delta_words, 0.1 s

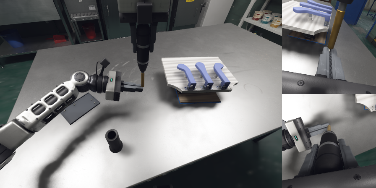R 6 181 344, 0 100 0, 100 0 4, 37. L -6 345 341, 97 22 7, 7 0 -100, 2. Base. Head -4 48. Camera 1221, 0 74 67, 100 0 0

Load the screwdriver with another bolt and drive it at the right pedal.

R up 3 near 1 tipaway 0 close 10 L up 3 tipright 1 close 2 B500500500 E499500
